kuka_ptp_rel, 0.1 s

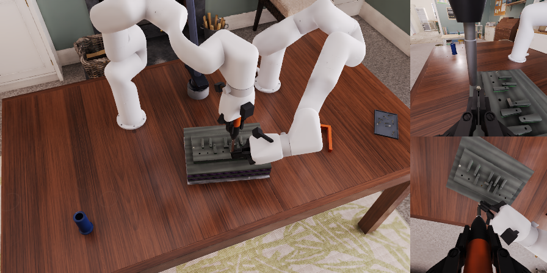R joints 36 6 -2 96 0 78 -158, 485 -49 1068, 0 -1 -100, -20 98 -1, 29. L joints -24 44 49 111 54 58 -132, 486 -25 905, -33 -91 -26, -94 34 0, 2. Camera 1114 -387 1861, -60 23 -77, 35 94 1

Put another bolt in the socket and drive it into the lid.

R: PTP_REL {A1 0.04, A2 -0.42, A3 0.06, A4 0.81, A5 -0.02, A6 -0.39, A7 0.10}
R: GRIP(0.0)
L: GRIP(0.0)
